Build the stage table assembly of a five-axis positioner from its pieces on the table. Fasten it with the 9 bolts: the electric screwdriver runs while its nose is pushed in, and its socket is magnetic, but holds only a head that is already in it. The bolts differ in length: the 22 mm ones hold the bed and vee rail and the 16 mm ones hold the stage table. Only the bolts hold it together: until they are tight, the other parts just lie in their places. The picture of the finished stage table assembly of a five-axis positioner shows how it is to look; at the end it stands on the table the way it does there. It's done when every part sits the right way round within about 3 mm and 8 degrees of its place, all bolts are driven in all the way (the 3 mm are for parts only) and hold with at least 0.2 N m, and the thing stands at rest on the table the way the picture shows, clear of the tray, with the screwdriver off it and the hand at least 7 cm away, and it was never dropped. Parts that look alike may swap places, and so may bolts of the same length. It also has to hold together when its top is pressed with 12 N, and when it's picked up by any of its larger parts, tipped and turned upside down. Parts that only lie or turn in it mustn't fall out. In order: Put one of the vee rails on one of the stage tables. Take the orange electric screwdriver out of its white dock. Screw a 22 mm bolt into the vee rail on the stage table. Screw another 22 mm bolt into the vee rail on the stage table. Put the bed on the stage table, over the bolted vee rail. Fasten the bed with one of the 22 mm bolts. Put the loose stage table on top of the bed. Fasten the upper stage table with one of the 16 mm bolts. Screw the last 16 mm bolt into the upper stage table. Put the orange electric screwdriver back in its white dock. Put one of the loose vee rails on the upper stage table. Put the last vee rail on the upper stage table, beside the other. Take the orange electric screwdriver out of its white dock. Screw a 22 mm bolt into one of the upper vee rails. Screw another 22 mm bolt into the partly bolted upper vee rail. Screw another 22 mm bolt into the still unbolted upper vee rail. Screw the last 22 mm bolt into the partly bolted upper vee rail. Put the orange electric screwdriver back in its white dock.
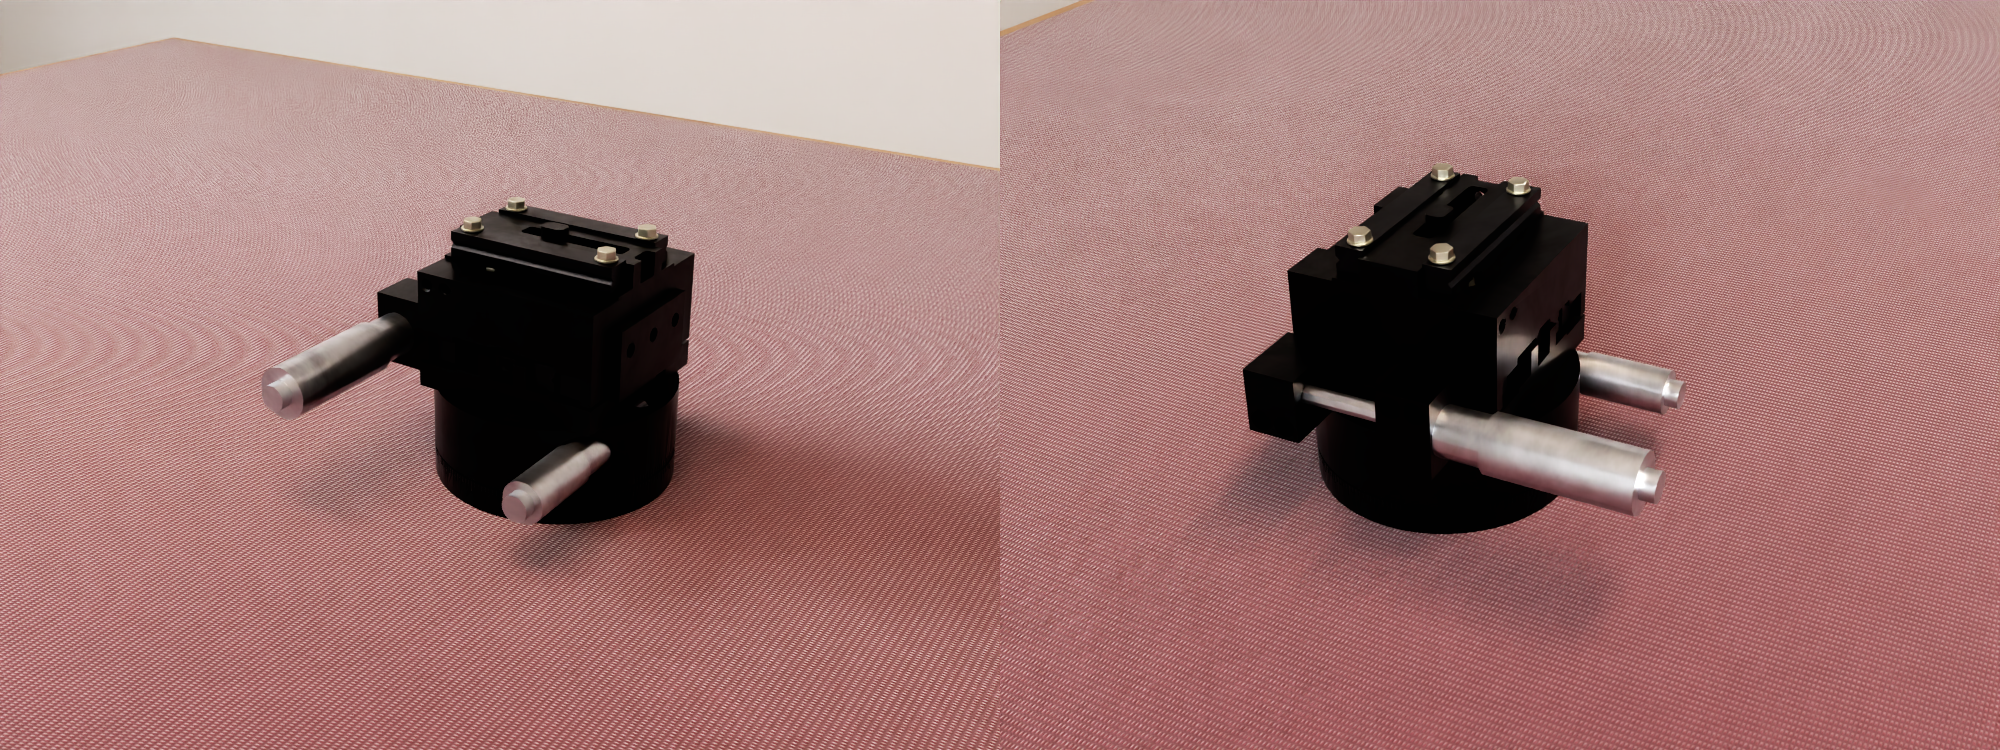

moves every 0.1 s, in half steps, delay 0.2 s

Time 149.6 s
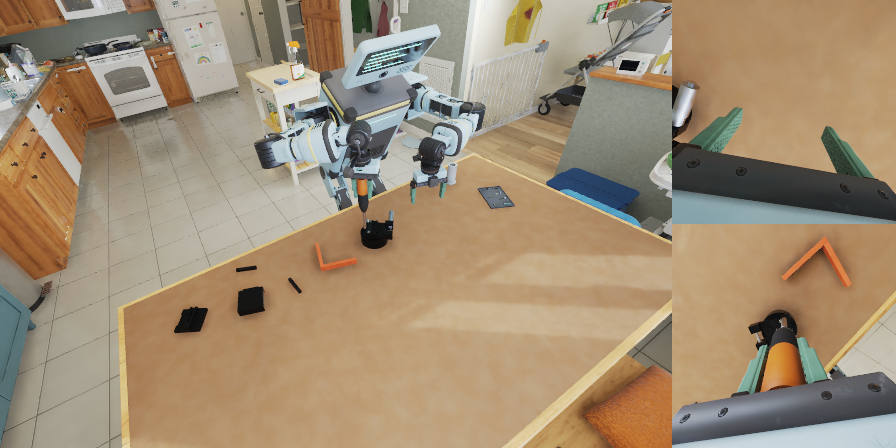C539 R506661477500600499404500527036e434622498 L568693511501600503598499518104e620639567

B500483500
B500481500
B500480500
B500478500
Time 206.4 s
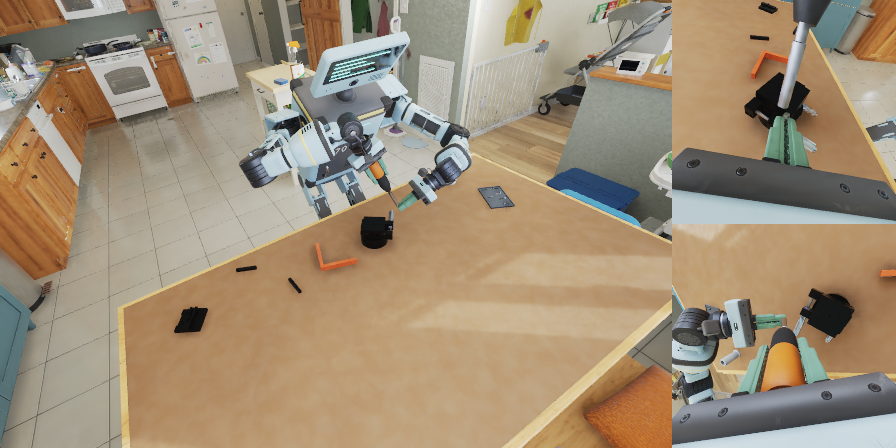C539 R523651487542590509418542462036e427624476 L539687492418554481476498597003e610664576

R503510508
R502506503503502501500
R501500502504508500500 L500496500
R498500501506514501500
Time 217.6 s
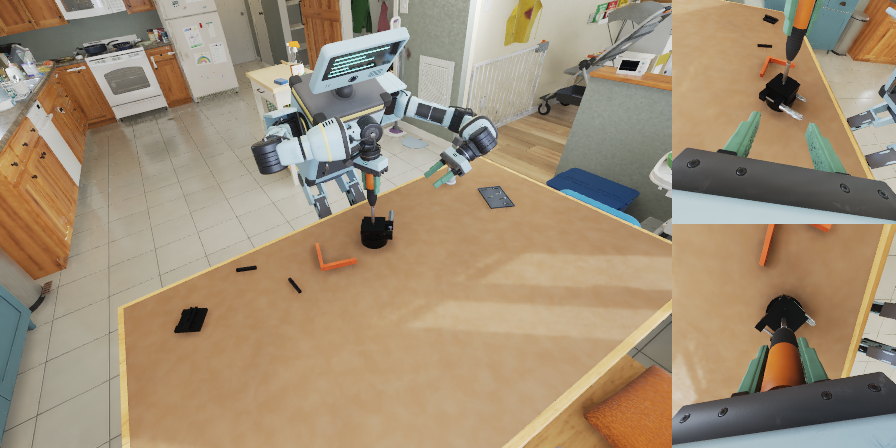C539 R515662485500600499430500572036e438615477 L567665499418554481476498597060e619651586

R500510500
R500510500
hold
hold
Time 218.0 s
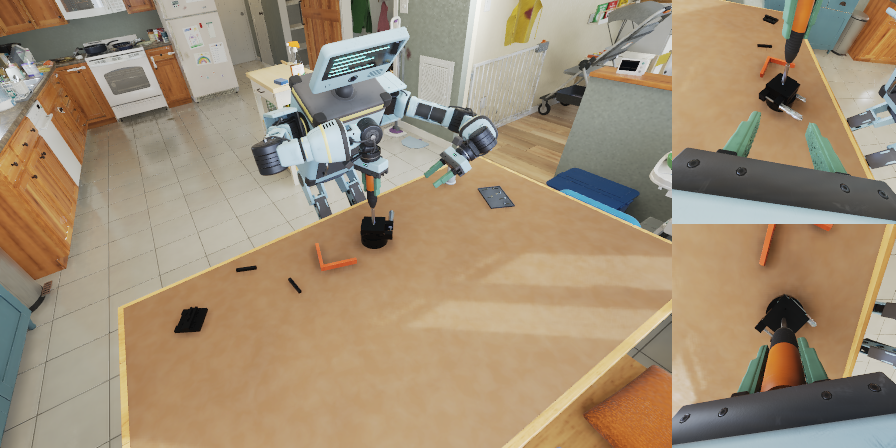C539 R515663485500600499430501572036e438616477 L567665499418554481476499597060e619651586

hold
R500508500
hold
hold
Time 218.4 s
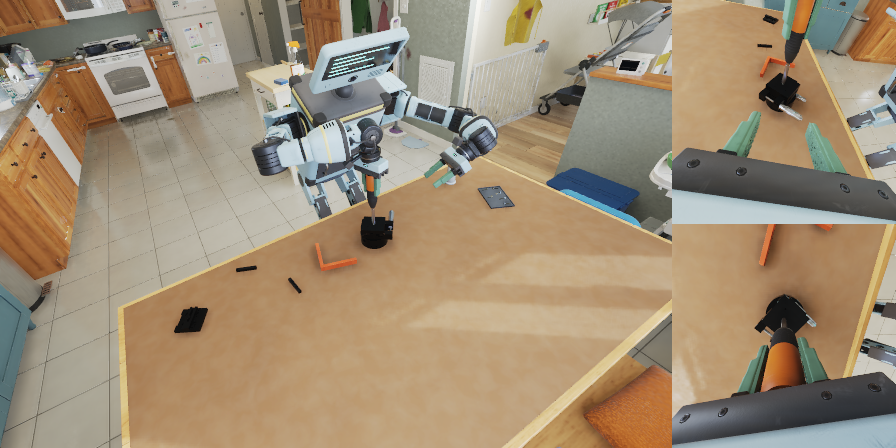C539 R515664485500600499430501572036e438616477 L567665499418554481476499597060e619651586

hold
hold
R500508500
hold
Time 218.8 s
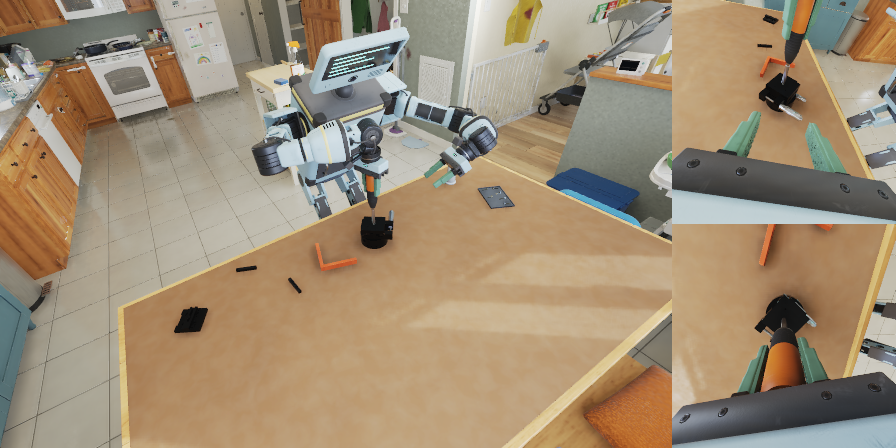C539 R515664485500600499430501572036e438616477 L567665499418554481476499597060e619651586

hold
hold
hold
hold
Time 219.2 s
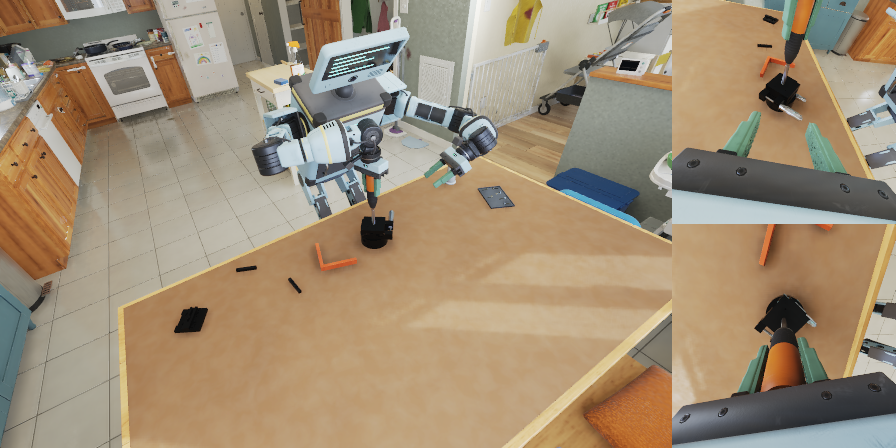C539 R515664485500600499430501572036e438616477 L567665499418554481476499597060e619651586

R500508500
hold
hold
hold
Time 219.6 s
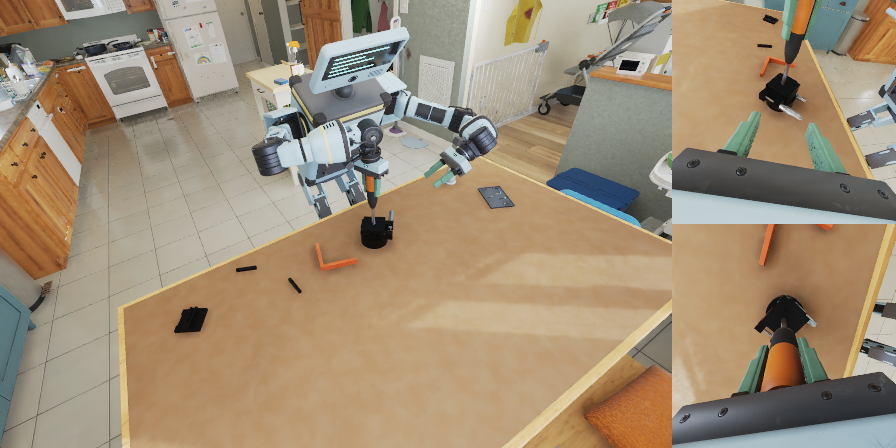C539 R515664485500600499430501572036e438616477 L567665499418554481476499597060e619651586

R500508500
hold
R498508501
hold
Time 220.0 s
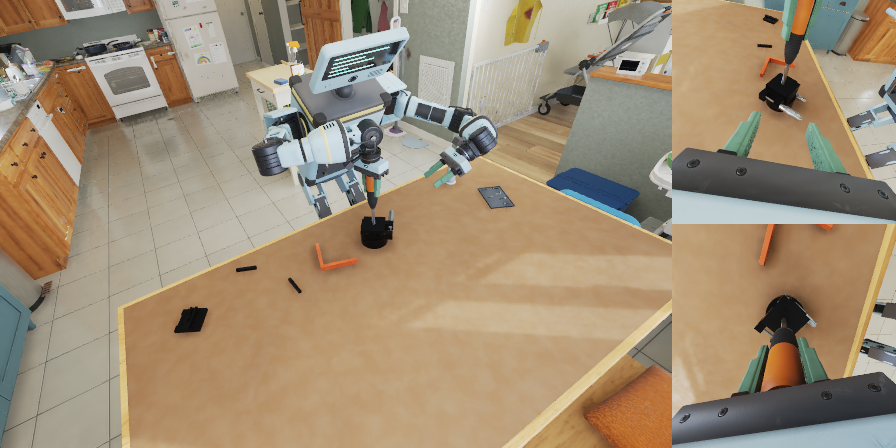C539 R515664485500600499430500572036e438616477 L567665499418554481476499597060e619651586

R500508500
R500508500
hold
hold
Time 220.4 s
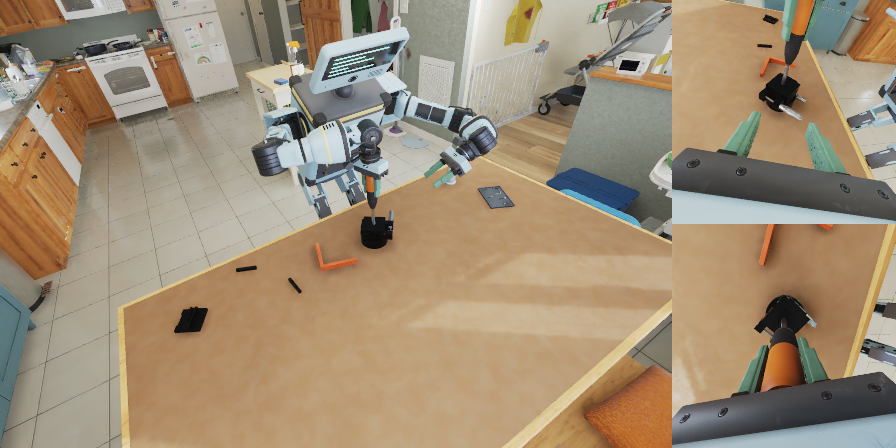C539 R515664485500600499430501572036e438616477 L567665499418554481476499597060e619651586

R499508503
hold
hold
hold
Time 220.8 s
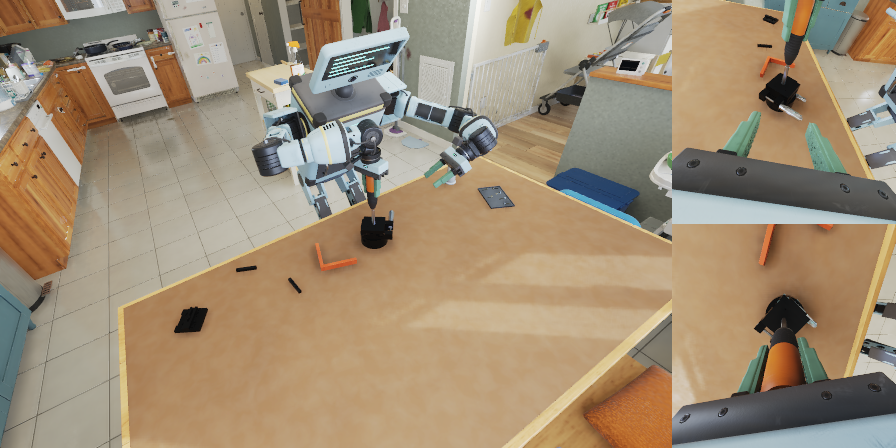C539 R515665485500600499430501572036e438617477 L567665499418554481476499597060e619651586

hold
hold
R500508500
hold
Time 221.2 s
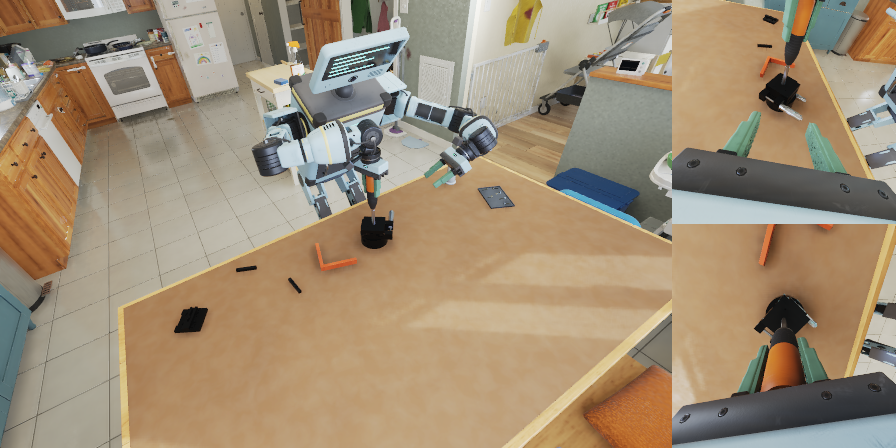C539 R515665485500600498430501572036e438617477 L567665499418554481476499597060e619651586

hold
R498508501
hold
hold
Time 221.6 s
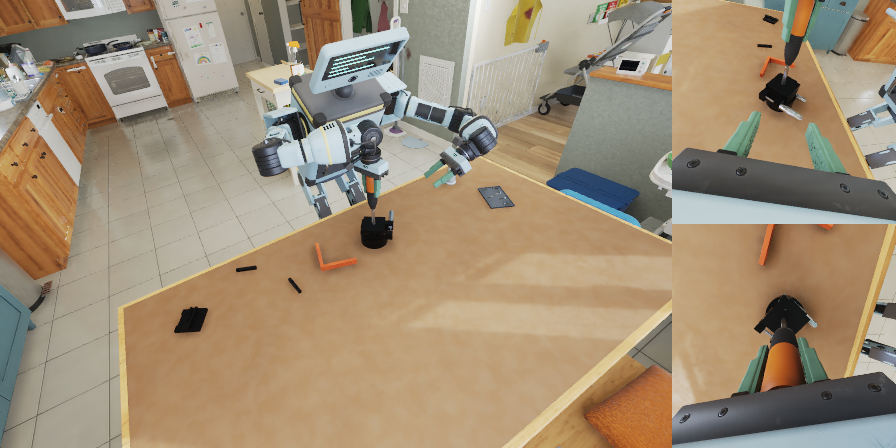C539 R515665485500600499430501572036e438617477 L567665499418554481476499597060e619651586

hold
R500508500
hold
hold
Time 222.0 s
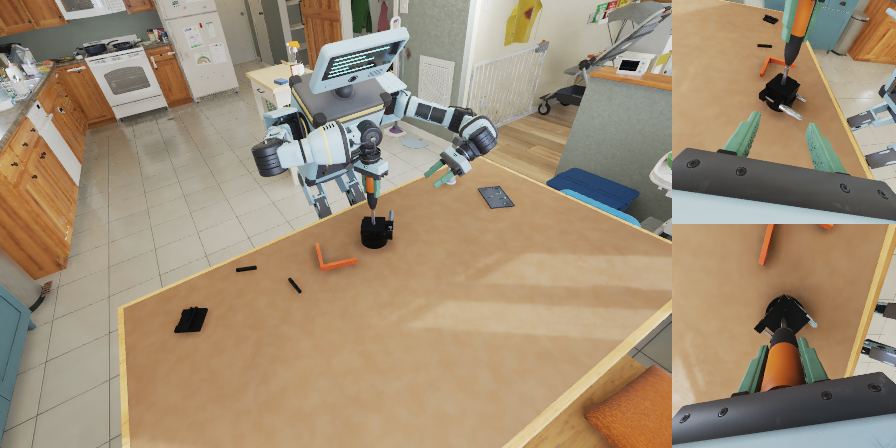C539 R515665485500600499430501572036e438617477 L567665499418554481476499597060e619651586

hold
hold
hold
R501508502
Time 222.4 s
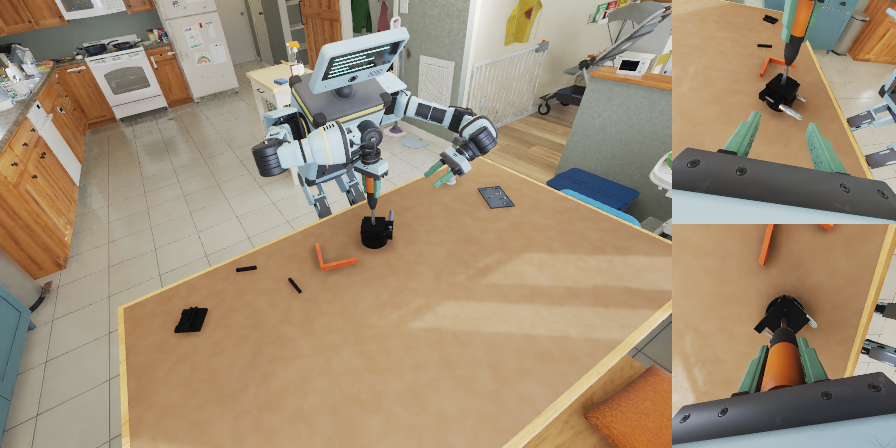C539 R515665485500600499430501572036e438617477 L567665499418554481476499597060e619651586

hold
hold
hold
hold
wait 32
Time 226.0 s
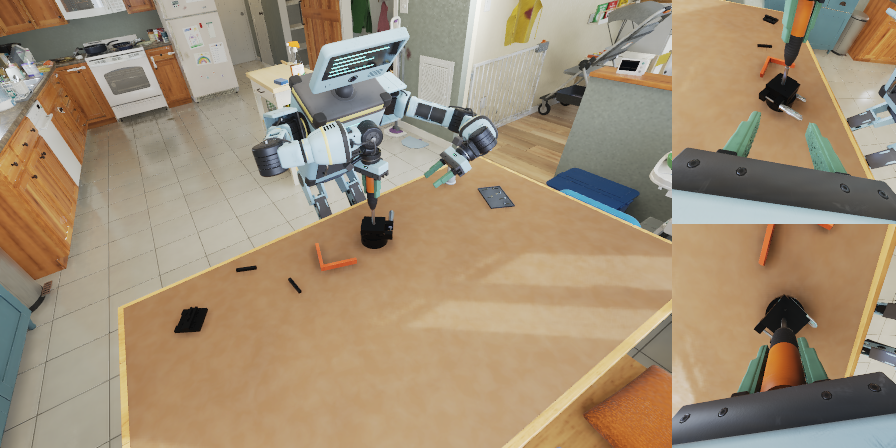C539 R515665485500600499430501572036e438617477 L567665499418554481476499597060e619651586

hold
hold
hold
hold
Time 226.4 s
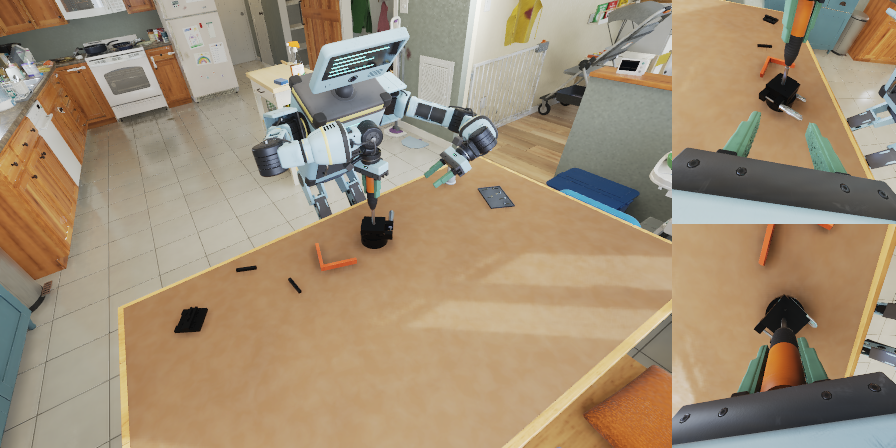C539 R515665485500600499430501572036e438617477 L567665499418554481476499597060e619651586

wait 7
L500502500
R498498501 L489508502500500488500
R497486502 L476518504501502476500
R487476499 L456530505502506463500
R475464495 L439544508503508453540
R450464489 L434550512504510447540
